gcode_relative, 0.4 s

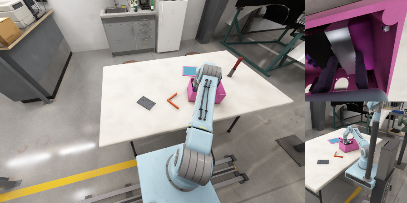R 612 -376 841, 0 1 -100, 36 93 1, 36. Base. Camera 14 166 1563, 61 -16 -78, -25 -97 0

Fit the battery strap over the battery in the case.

G91 G1 X-0.4 Y0.2 Z0.1 A0.0 B0.0 C0.0 S51.0
